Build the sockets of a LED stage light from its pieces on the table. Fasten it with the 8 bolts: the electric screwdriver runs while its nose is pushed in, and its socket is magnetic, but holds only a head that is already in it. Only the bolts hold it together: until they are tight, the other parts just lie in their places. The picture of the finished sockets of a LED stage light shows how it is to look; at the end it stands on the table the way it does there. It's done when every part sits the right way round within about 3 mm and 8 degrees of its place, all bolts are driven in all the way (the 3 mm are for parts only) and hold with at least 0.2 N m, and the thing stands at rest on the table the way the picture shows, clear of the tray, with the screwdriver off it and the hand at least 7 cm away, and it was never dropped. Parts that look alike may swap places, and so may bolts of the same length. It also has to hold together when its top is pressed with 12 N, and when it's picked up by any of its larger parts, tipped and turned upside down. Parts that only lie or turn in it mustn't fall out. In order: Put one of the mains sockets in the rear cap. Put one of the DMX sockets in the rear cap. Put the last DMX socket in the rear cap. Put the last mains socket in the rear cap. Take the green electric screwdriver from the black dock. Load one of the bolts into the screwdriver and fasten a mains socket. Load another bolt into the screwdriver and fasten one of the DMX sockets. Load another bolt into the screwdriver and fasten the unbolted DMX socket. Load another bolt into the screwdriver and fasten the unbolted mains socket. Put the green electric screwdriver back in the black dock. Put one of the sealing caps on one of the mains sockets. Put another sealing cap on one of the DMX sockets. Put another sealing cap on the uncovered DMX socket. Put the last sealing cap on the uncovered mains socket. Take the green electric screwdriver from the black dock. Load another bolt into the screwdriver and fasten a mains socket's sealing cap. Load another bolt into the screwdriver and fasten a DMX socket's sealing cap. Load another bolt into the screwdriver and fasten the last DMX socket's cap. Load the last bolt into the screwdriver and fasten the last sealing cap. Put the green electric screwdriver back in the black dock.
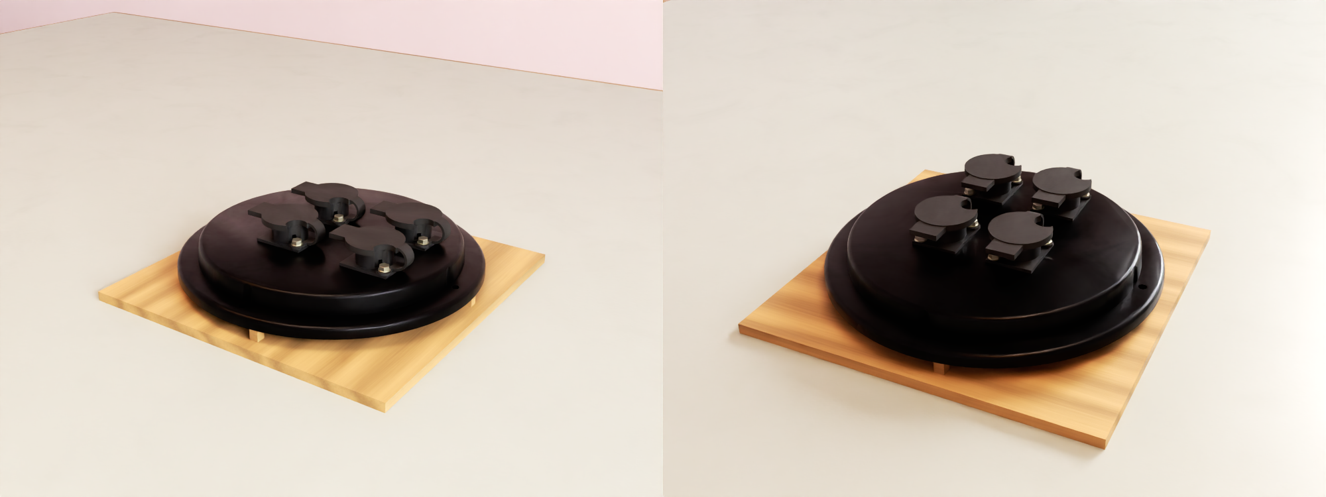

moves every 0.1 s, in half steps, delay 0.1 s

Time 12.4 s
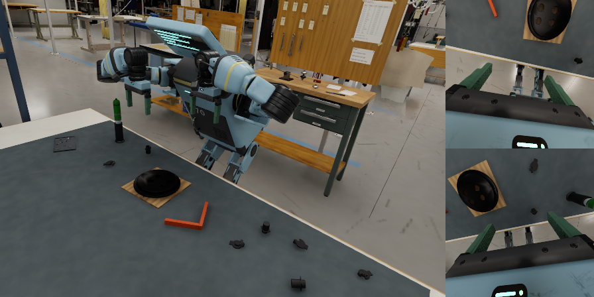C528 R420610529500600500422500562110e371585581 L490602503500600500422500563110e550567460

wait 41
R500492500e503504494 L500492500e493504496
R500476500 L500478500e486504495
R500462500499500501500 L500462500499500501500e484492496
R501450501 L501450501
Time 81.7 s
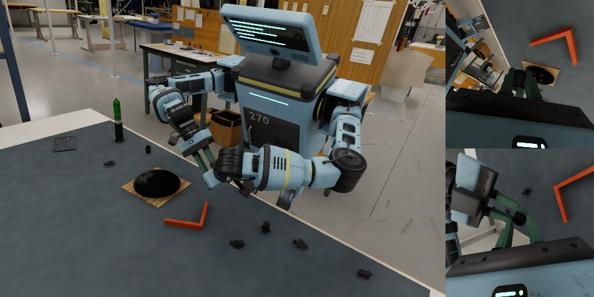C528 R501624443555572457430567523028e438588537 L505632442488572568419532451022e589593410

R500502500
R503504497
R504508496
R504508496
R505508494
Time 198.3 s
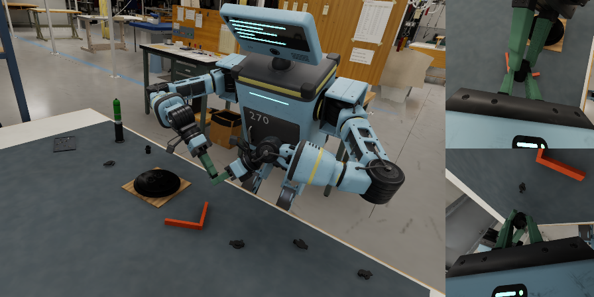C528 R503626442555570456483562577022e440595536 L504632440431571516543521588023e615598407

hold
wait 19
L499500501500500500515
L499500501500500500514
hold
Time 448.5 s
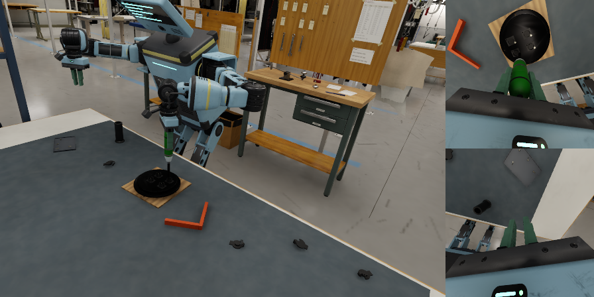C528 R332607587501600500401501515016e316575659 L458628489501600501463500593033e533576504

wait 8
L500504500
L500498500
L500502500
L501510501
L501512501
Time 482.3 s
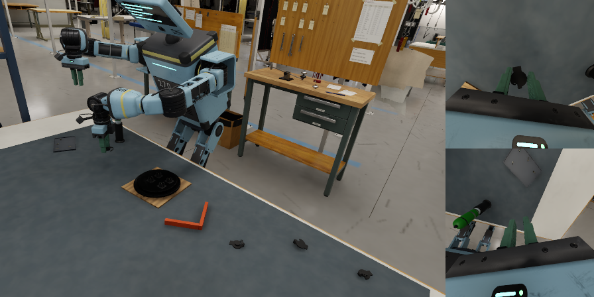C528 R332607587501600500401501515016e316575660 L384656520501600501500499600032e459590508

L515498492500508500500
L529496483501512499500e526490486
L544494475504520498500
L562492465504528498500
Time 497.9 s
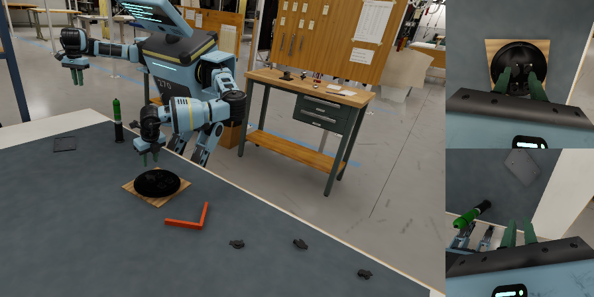C528 R332607587501600500401501515016e316575660 L440644489492598521565489575037e518582499

L512422519492436485500
L514422521492432485500e511460502
L512422522492430485500
L512424522491432486500
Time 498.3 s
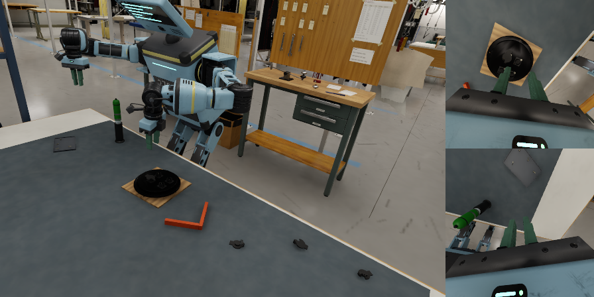C528 R332607587501600500401501515016e316575660 L443626493496599511521490597037e521574500

L514428521490436491500
L512440516491444492500
L509454511494454495500
L506468508497468497500e500478503
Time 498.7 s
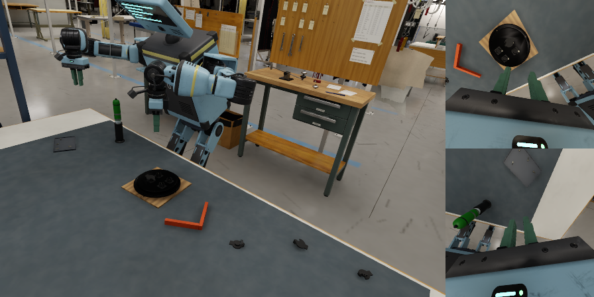C528 R332607587501600500401501515016e316575660 L446612497500600503475497597037e522568500

L504480504497482497500
L501492501499492499500
hold
L500500500
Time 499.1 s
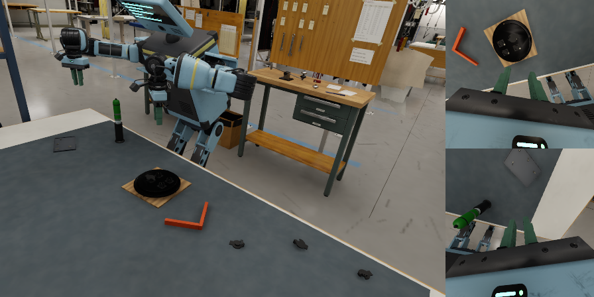C528 R332607587501600500401501515016e316575660 L446608498501600501463500593037e522566501

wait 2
B500501500
B499503500
B499506500
B499509500
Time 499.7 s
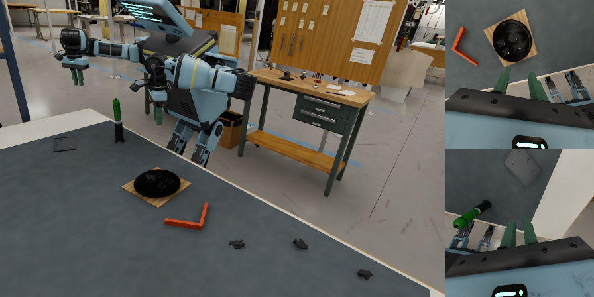C528 R333607587501600500401501515016e317575659 L447608498501600501463499593037e523566500

B498512500
B497515500
B497518501
B497521501
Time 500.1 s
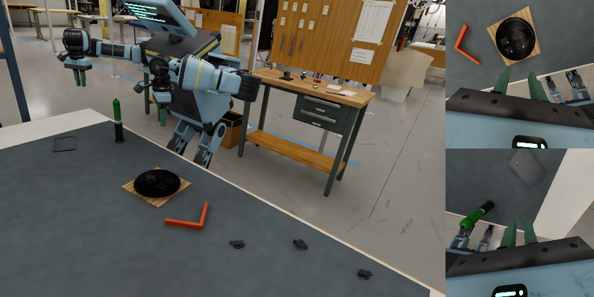C528 R338607584501600500401501515016e323575656 L452608495501600501463499593037e529566497

B496523500
B496525500
B496527500
B495529501
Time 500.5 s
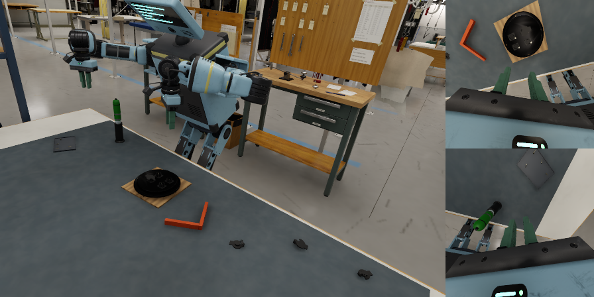C528 R347607579501600500401501515016e333575650 L462608490501600501463499593037e539566492

B495531501
B495532500
B494534500
B494536501
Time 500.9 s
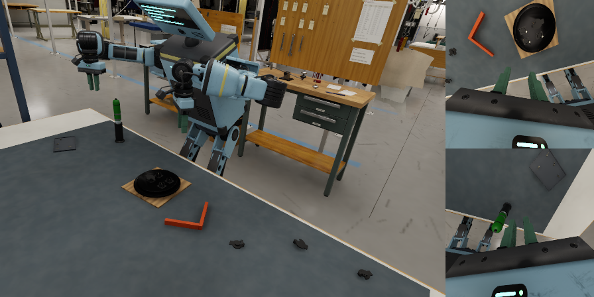C528 R360607572501600500401501515016e346575643 L474608483501600501463499593037e552566485

B494537501
B494537500
B494538500
B494539501
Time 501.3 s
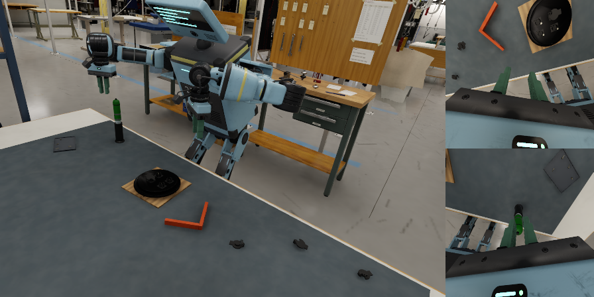C528 R375607564501600500401501514016e360575635 L489608475501600501462499593037e567566477

B494539501
B493539501
B493538500
B494538500
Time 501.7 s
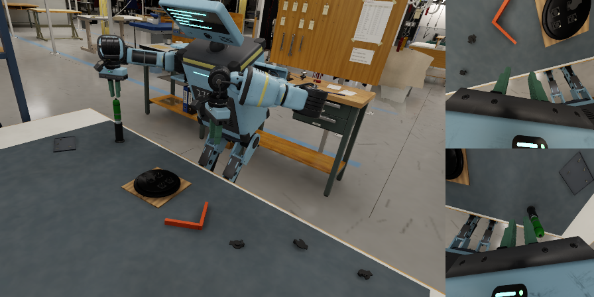C528 R390607555501600500401501514016e376575626 L505608466501600501462499593037e583566469

B494537501
B494537501
B494536501
B495534500
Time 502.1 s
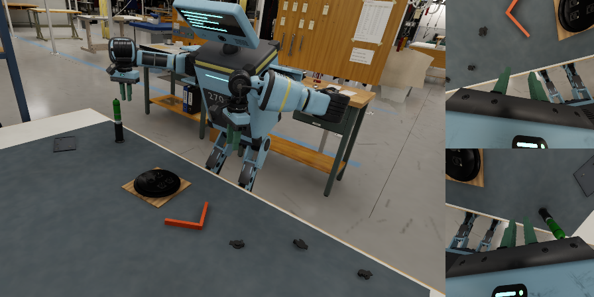C528 R405607547501600500401501514016e390575618 L520608458501600501462499593037e598566461

B495532500
B495531500
B495529501
B495527501
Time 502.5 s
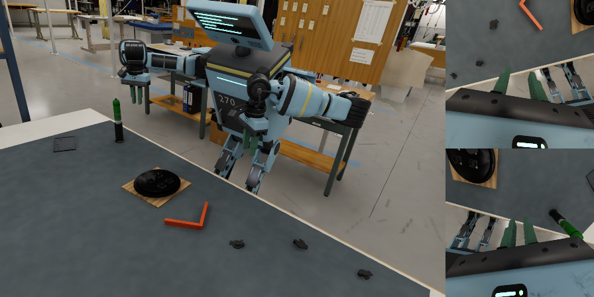C528 R418607540501600500401501514016e403575611 L533608451501600501462499592037e610566454

B496525501
B497522500
B497520500
B497517500
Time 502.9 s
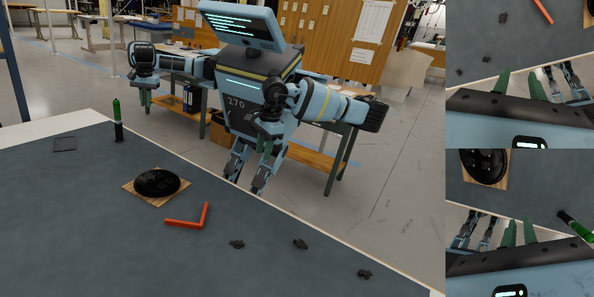C528 R428607534501600500401501514016e412575606 L543608446501600501462499592037e619566449

B497515500
B498512500
B499509500
B499506500
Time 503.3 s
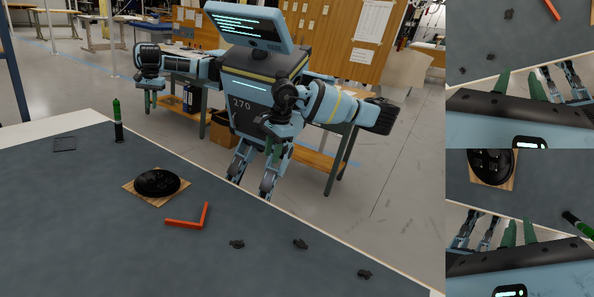C528 R433607531501600500401501514016e417575603 L549608443500600501462499592037e624566447

hold
hold
hold
hold
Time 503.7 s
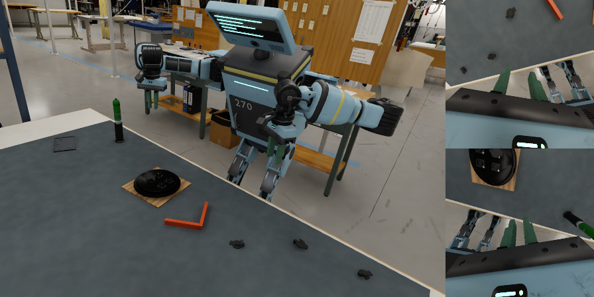C528 R434607531501600500401501514016e417575603 L549608443501600501462499592037e625566447

hold
hold
hold
hold
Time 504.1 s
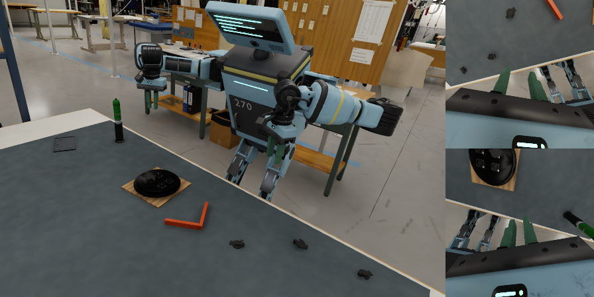C528 R434607531501600500401501514016e417575603 L549608443501600501462499592037e625566447

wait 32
L503502497500498500522
L510504492500494500500
L519512488500490500500
L533520482500484500500
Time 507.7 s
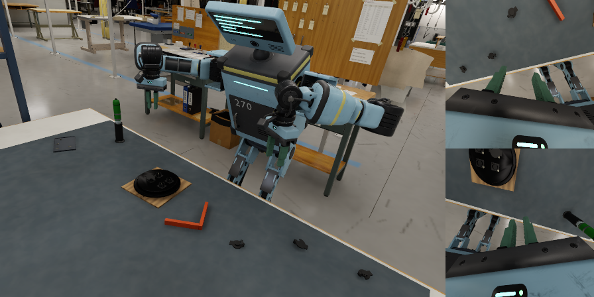C528 R434607531501600500401501514016e417575603 L551609442501600501458499591059e627567447

L547528472500476500500
L559536465500468500500
L568542459500464500500
L570542456500462500500
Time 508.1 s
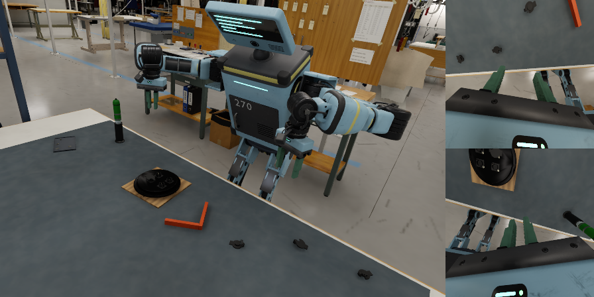C528 R434607531501600500401501514016e417575603 L564617434500600501438499579059e638571451

L570544456499460499500
L569544457499462499500
L569544457500462500500
L572546454500460500500
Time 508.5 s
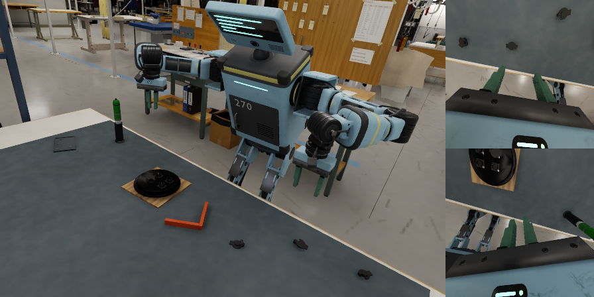C528 R434607531501600500401501514016e417575603 L579627424500600501418499557059e649575457

L572546454499462499500
L570544459499462499500
L569544463500460500500
L572546460500462500500
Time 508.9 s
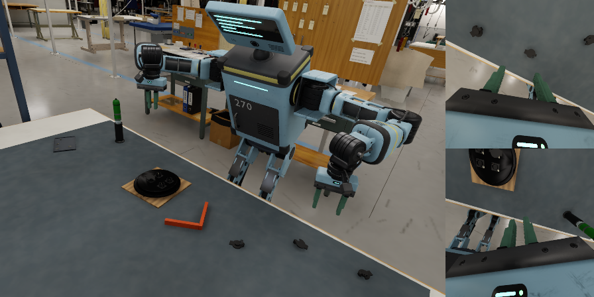C528 R434607531501600500401501514016e417575603 L595637415500600501404500530059e655577462

L575546457497462500500
L572546457497460500500
L569544457500462500500
L569540457500462500500
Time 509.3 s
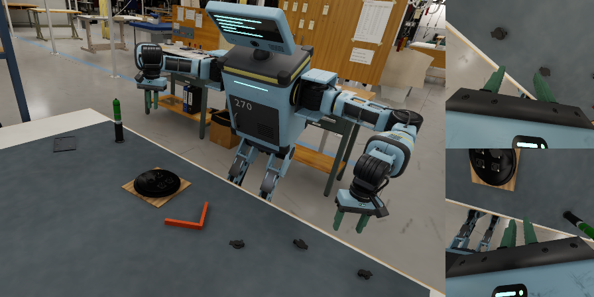C528 R434607531501600500401501514016e417575603 L611647406500600501400500500059e658579465

L568534459499464499500
L559530465499470499500
L546524474500478500500
L532516483500486500500
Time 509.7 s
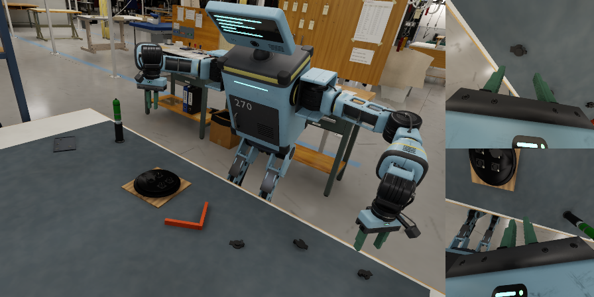C528 R434607531501600500401501514016e417575603 L624654398500600501403500477059e657580464

L517510491499492499500
hold
L501500499
hold
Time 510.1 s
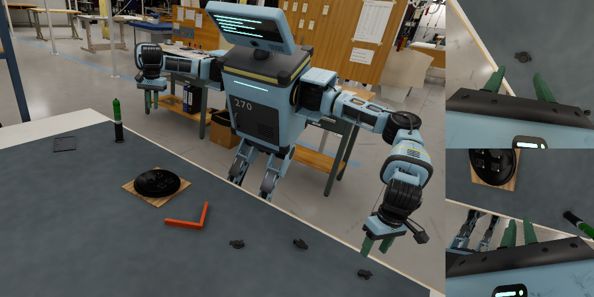C528 R434607531501600500401501514016e417575603 L626655397500600501404500473059e657580464

hold
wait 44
L499504499
L498512496
L497522494
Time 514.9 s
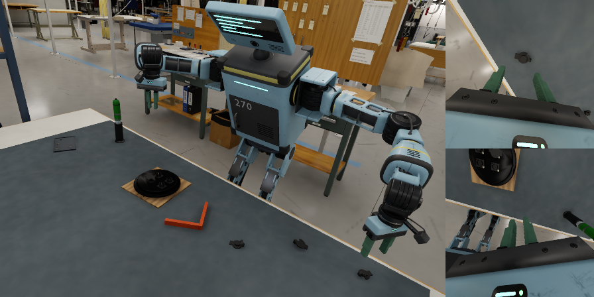C528 R434607531501600500401501514016e417575603 L626656396500600500404500474059e656580464

L495534493
L494542492
L495550490
L498548493
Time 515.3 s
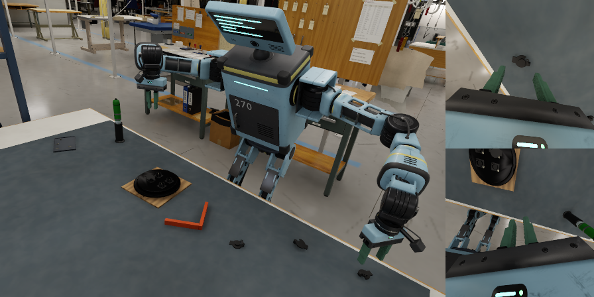C528 R434607531501600500401501514016e417575603 L625664395500600501404501473059e653583461

L500538497
L500526500
L499516501
L499508501
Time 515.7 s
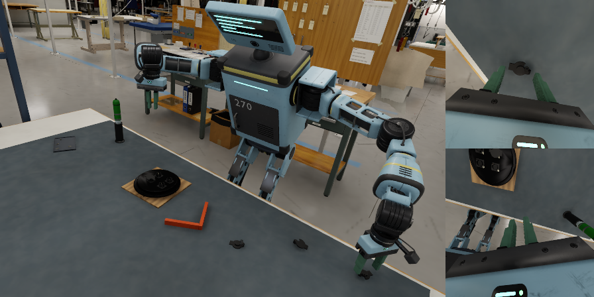C528 R434607531501600500401501514016e417575603 L625671394500600501404500473059e651585459

L500504500
hold
hold
hold
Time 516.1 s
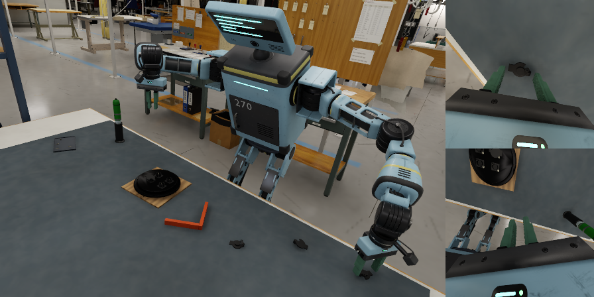C528 R434607531501600500401501514016e417575603 L624672394500600500404500473059e651586459

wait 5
L500502500
L500506500
L500510497
L500512497
L501512499
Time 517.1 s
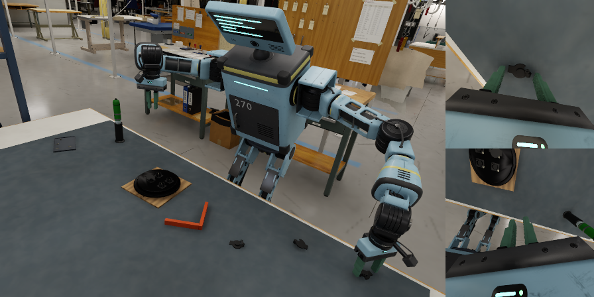C528 R434607531501600500401501514016e417575603 L624674394500600501404500474059e650587459

L503512497
L501512499
L500510500
L500500500
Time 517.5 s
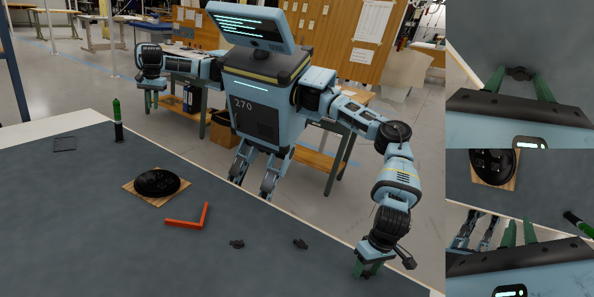C528 R434607531501600500401501514016e417575603 L625676393500600500404500473059e649587458

hold
hold
hold
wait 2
L500500500500500500460
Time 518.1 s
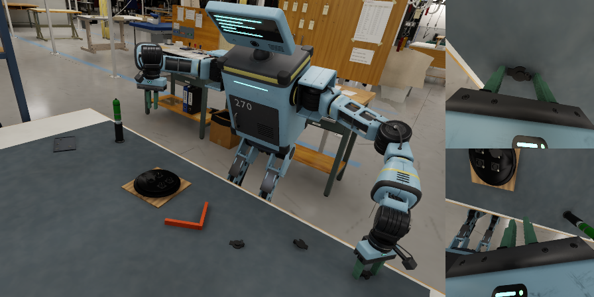C528 R434607531501600500401501514016e417575603 L625676393500600500404500473059e649587458

L501500501500500500460
L501500501500500500460
L500500500500500500490
L500500500500500500490
L500500500500500500490
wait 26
R500500500500500500528
